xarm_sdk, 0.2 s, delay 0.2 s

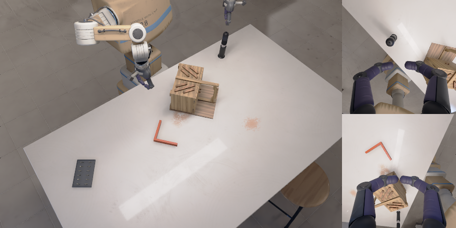R 387 -326 1071, 0 1 -100, -100 2 0, 3, tips 0 -10 130, 0 10 130. L 387 323 1073, 0 0 -100, 69 -72 0, 23, tips 0 20 130, 0 -19 131. Base. Camera 1060 -869 2135, -37 40 -84, 73 68 0
right.set_servo_cartesian([386.5, -326.4, 1071.5, -179.8, 0.5, -91.1])
right.set_gripper_position(19)
right.move_thumb(0.0, -9.7, 129.6)
right.move_index(0.0, 9.6, 130.3)
left.set_servo_cartesian([387.1, 322.5, 1072.9, 180.0, -0.3, 43.7])
left.set_gripper_position(152)
left.move_thumb(0.0, 19.9, 129.5)
left.move_index(0.0, -19.2, 130.9)
base.move(0.0, 0.0, 0.0)

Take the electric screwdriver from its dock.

right.set_servo_cartesian([387.5, -322.3, 1072.5, -179.8, 0.2, -91.1])
right.set_gripper_position(20)
right.move_thumb(0.0, -9.9, 129.6)
right.move_index(0.0, 9.9, 130.4)
left.set_servo_cartesian([388.1, 326.7, 1071.4, 179.9, 0.0, 43.8])
left.move_thumb(0.0, 20.6, 128.9)
left.move_index(0.0, -20.0, 130.4)
base.move(-3.9, -19.6, 0.7)
